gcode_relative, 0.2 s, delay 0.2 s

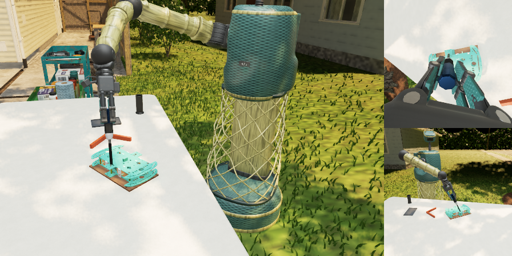R 962 -244 201, 34 31 -89, -57 -69 -45, 26. Base. Camera 1685 487 599, -81 -43 -40, -48 88 3

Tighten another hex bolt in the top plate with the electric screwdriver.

G91 G1 X0.4 Y0.2 Z0.6 A0.0 B0.0 C0.0 S0.0
